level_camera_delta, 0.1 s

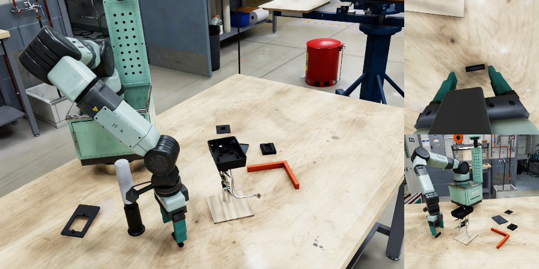R -132 683 741, 0 100 0, 46 0 -89, 76. Camera 727, -4 49 87, 100 9 0

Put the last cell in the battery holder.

R502503498500500500497
